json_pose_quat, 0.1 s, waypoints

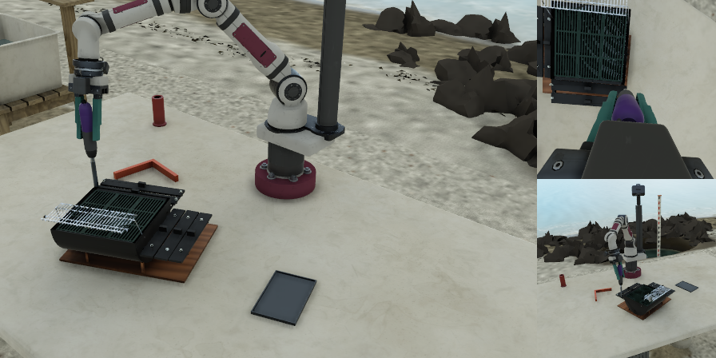R 451 -239 237, 24 12 -96, 43 -90 0, 29. Camera 1178 902 839, -68 -55 -49, -64 77 1
{"arm": {"position": [0.451, -0.239, 0.237], "rotation": [0.031, -0.967, -0.217, -0.131], "gripper": 0.029}}

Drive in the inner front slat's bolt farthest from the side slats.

{"arm": {"position": [0.451, -0.239, 0.238], "rotation": [0.029, -0.967, -0.218, -0.127], "gripper": 0.000}}
